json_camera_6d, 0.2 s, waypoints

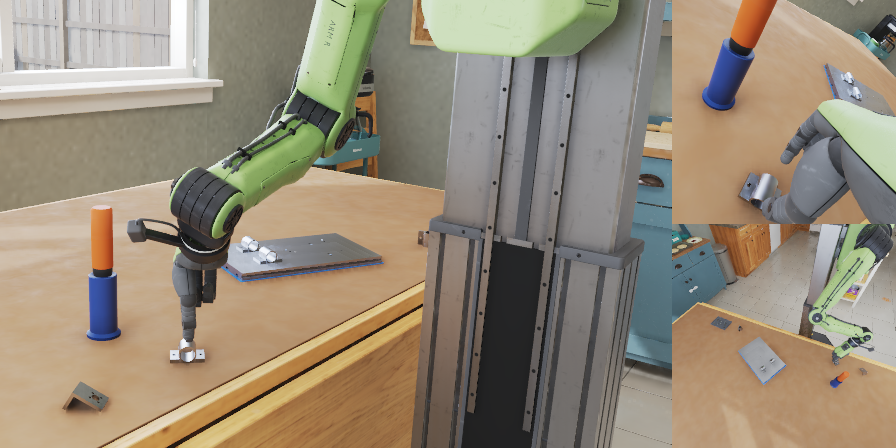R -201 134 1091, -7 96 26, -20 -27 94, 26, tips 15 19 125, 16 75 126, 6 44 74, -10 40 66. Base. Camera 466, 5 -97 -25
{"arm": {"position": [-0.201, 0.134, 1.091], "rotation": [-0.977, -0.015, -0.211, -0.200, -0.267, 0.943], "gripper": 0.026, "thumb": [0.015, 0.019, 0.125], "index": [0.016, 0.075, 0.126], "middle": [0.006, 0.044, 0.074], "ring": [-0.010, 0.040, 0.066]}, "base": [0.000, 0.000, 0.000]}

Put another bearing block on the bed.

{"arm": {"position": [-0.199, 0.139, 1.090], "rotation": [-0.979, -0.011, -0.206, -0.196, -0.263, 0.945], "gripper": 0.026, "thumb": [0.015, 0.018, 0.125], "index": [0.015, 0.075, 0.126], "middle": [0.006, 0.044, 0.074], "ring": [-0.010, 0.040, 0.066]}, "base": [0.000, 0.000, 0.000]}
